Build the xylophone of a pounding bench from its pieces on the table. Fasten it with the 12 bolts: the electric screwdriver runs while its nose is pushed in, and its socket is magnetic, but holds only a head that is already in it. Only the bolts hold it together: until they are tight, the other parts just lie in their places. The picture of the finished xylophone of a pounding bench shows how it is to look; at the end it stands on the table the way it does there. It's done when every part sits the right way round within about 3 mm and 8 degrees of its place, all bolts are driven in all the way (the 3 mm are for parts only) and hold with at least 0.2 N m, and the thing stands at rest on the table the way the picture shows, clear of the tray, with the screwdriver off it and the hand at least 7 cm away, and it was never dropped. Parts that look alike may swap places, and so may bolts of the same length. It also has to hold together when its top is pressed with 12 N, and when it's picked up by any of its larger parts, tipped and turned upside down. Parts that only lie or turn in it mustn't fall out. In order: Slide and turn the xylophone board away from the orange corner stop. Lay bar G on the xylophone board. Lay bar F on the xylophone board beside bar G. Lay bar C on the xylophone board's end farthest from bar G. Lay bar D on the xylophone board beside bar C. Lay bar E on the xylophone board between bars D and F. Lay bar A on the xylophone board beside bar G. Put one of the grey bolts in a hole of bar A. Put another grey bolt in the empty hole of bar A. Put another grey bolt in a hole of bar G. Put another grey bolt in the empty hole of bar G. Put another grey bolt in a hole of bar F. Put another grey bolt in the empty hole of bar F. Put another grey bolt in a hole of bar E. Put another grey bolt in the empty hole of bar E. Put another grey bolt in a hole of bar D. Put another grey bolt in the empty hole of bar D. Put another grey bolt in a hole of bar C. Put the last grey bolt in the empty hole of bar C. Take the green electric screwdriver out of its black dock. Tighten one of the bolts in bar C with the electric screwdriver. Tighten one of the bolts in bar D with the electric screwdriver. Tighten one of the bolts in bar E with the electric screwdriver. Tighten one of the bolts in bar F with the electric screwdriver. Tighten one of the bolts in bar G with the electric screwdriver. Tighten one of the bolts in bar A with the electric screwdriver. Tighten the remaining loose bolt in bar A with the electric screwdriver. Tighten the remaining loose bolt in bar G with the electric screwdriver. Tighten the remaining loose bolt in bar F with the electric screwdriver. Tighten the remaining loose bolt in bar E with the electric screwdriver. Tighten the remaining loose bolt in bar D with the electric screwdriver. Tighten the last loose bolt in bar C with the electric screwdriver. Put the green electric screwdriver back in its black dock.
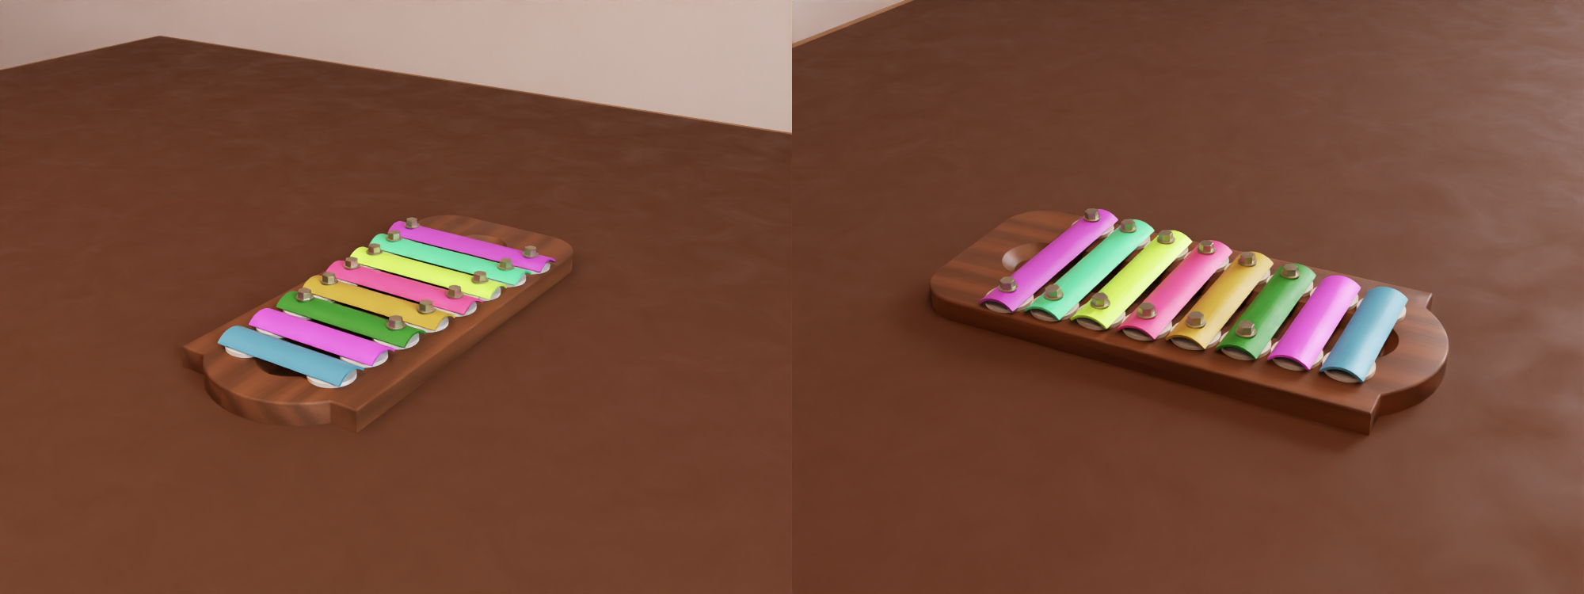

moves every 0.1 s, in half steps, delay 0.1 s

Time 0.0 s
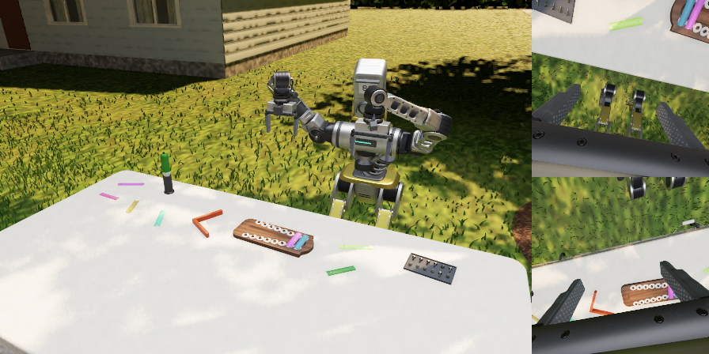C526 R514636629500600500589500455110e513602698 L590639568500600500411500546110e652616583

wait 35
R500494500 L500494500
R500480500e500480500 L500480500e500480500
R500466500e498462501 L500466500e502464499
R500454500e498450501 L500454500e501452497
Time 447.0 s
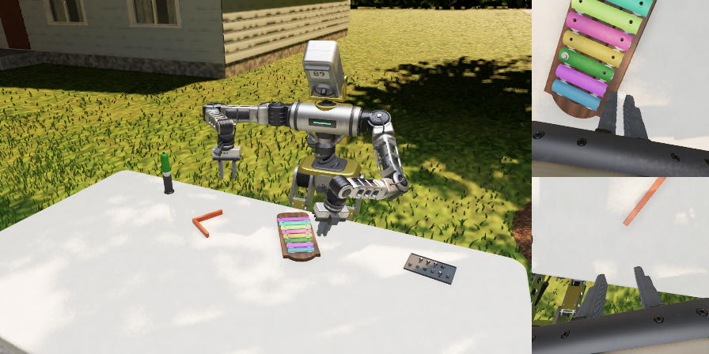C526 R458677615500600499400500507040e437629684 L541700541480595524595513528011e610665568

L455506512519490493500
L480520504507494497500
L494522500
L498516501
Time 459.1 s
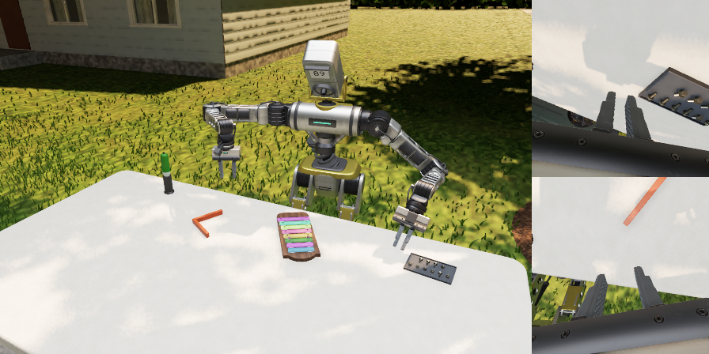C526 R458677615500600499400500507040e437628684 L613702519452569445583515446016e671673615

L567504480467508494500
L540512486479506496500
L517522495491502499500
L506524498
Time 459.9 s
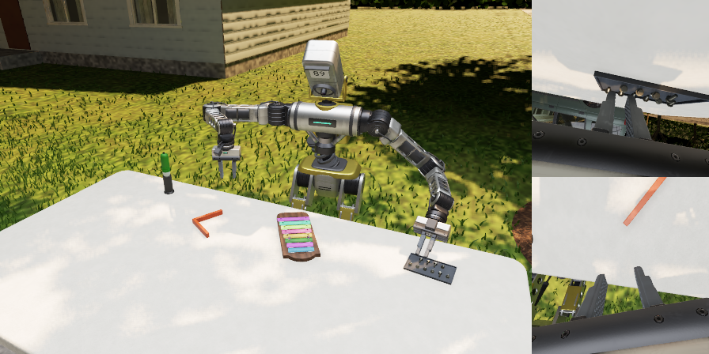C526 R458677615500600499400500507040e437628684 L626707515451557435580500440016e671675621

hold
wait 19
L500506500498502501500
L500514500
L498516501
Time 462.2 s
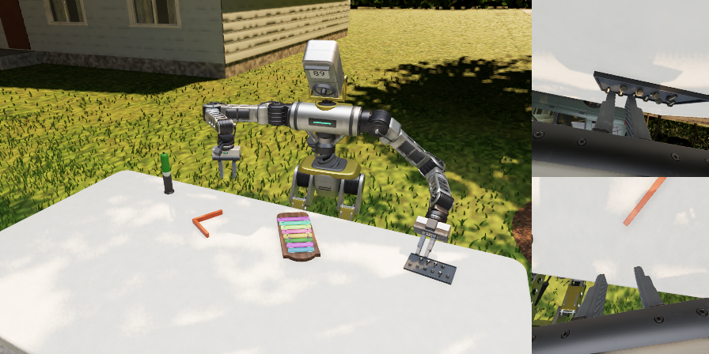C526 R458677615500600499400500507040e437628684 L626708515450557435579500439016e671676621

L498512501
L500508500
L500502500499500498500
L500500500
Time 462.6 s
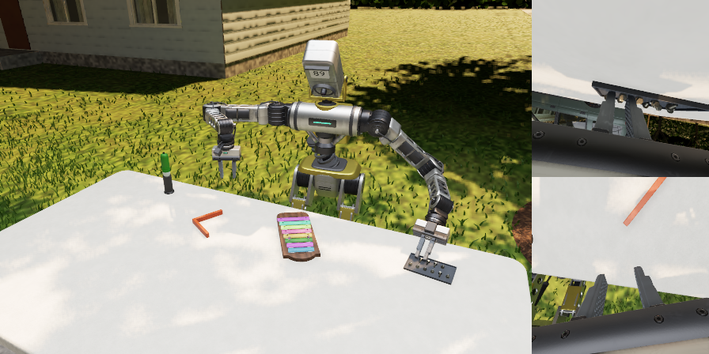C526 R458677615500600499400500507040e437628684 L626710515450557435579500439016e670676621

hold
L500500500500500500497
hold
L500500500500500500497
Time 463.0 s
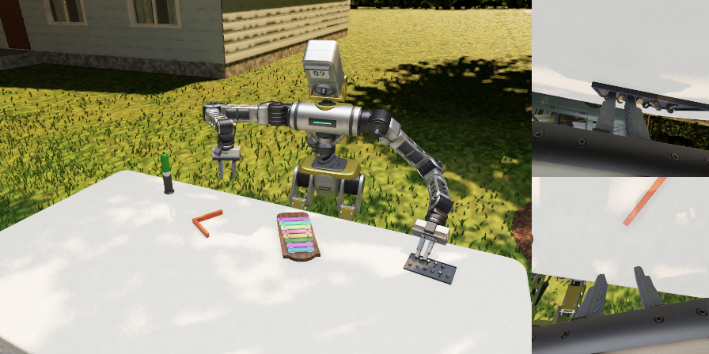C526 R458677615500600499400500507040e437628684 L626710515450557435579499439013e670676621

hold
L500500500500500500497
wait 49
L500494500
L500486500
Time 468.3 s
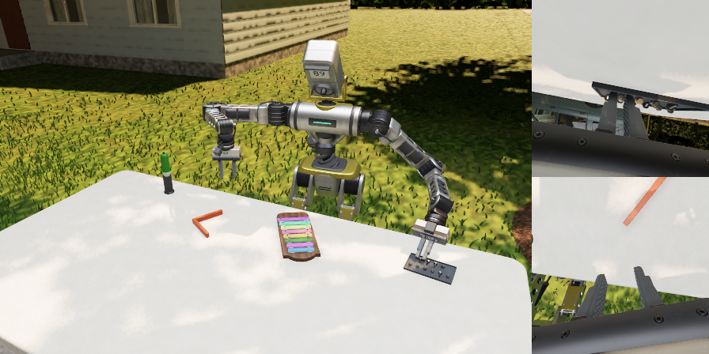C526 R458677615500600499400500507040e437628684 L626710515450557435579500439011e670676621

L497476499502500499500
L496470500504498500500
L480472504510496503500
L457486515519494503500
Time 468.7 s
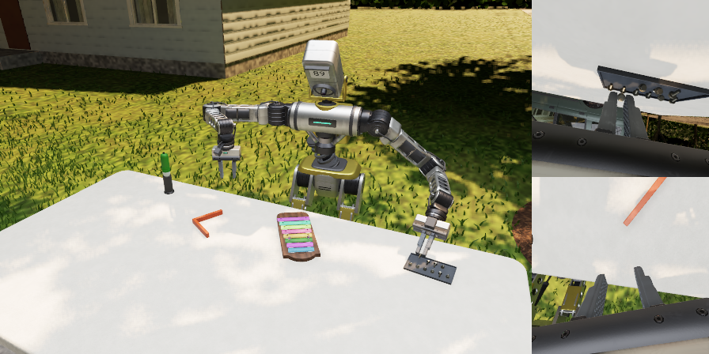C526 R458677615500600499400500507040e437628684 L624704516451559436580502440011e672674620

L432496523527492504500
L418500526535488506500
L410498529536486505500e471516449
L404496530538484504500
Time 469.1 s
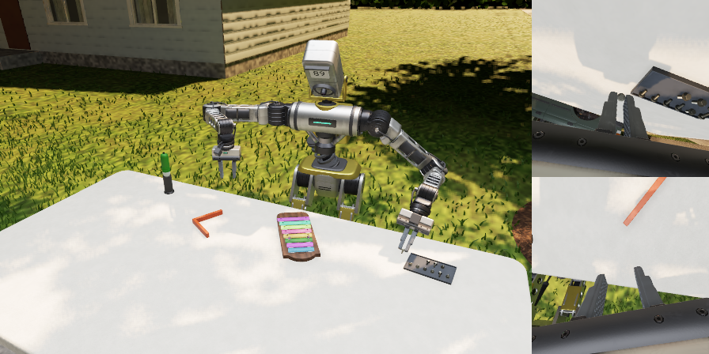C526 R458677615500600499400500507040e437629684 L607703521454572448585518450011e668675612

L402496530540484503500
L404496530539482501500
L405498532537482500500
L405500532537482500500
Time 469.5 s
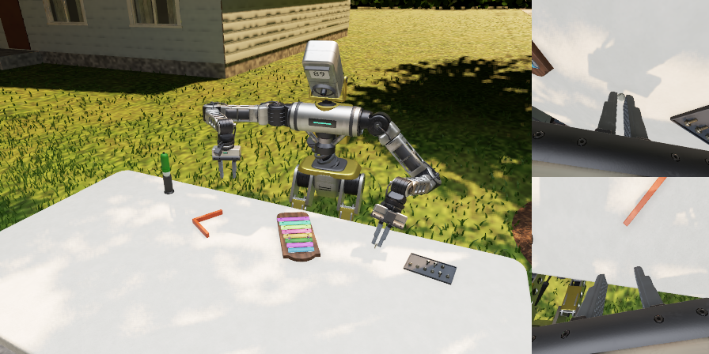C526 R458677615500600499400500507040e437629684 L585702528459584465590531469011e655680597

L405500532539480500500e406522447
L406496533538480498500
L404496534535480497500
L400496531535480495500
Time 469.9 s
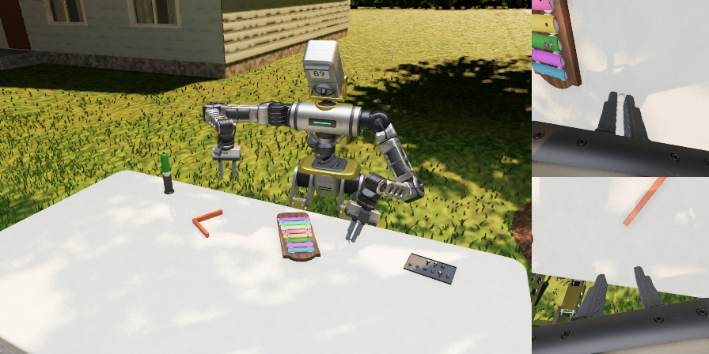C526 R458677615500600499400500507040e437628684 L564702535464592484593535493011e634683586

L400496529536480494500e413474449
L402494529536480492500e423460447
L407494526535478490500e419458455
L408492528535478490500e417456464
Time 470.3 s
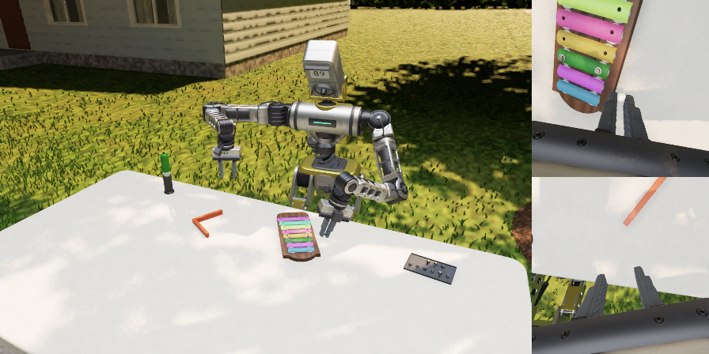C526 R458677615500600499400500507040e437629684 L540701542472596507595526520011e614676575

L406488529532478489500e410454474
L404484530532478487500
L413486526528482489500
L430494519522486491500
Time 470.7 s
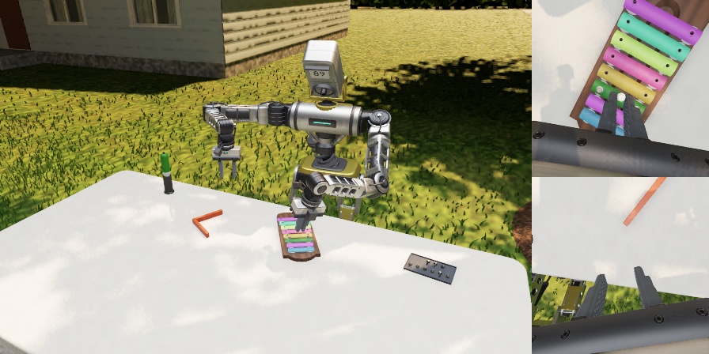C526 R458677615500600499400500507040e437628684 L522698548478595524592512536011e593666572

L456508513515490494500
L479520506507494497500
L494524502
L501522502
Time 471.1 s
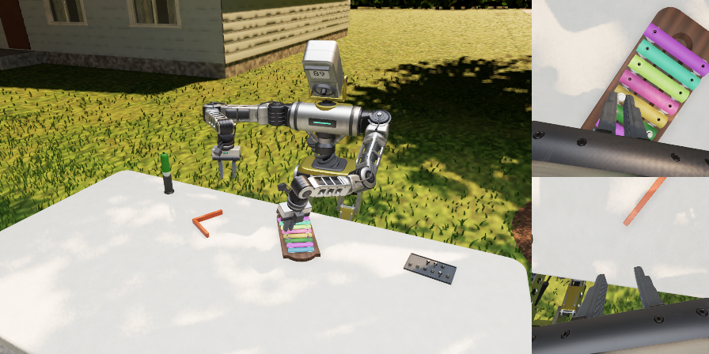C526 R458677615500600499400500507040e437628684 L516701550480593530591506542011e586663573

L500514500
hold
L500500500
hold
hold
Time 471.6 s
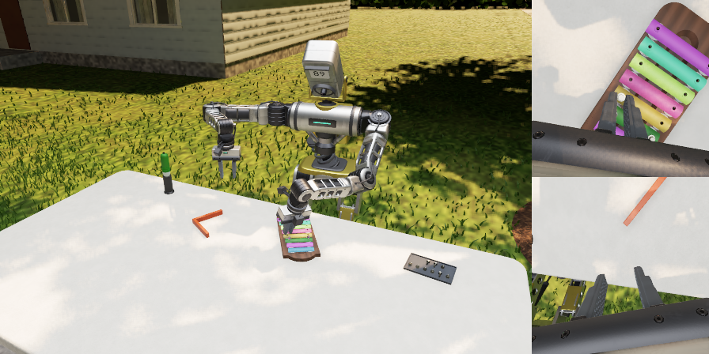C526 R458677615500600499400500507040e437628684 L516703550480593529591506542011e586664574

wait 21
L503504501
L503506501
L503506501
L500504500
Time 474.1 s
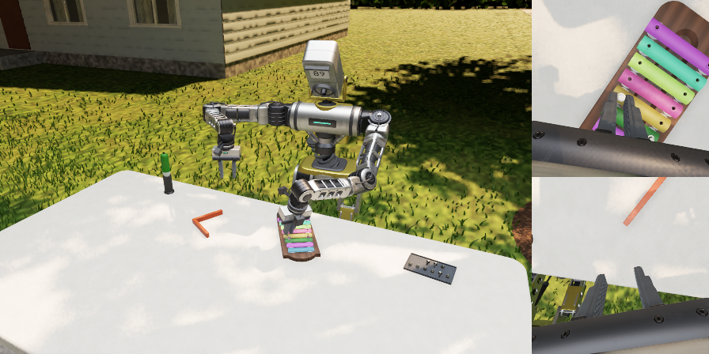C526 R458677615500600499400500507040e437628684 L516704550480593529591506542011e586665574

L500504500
L500504500
hold
L503504501
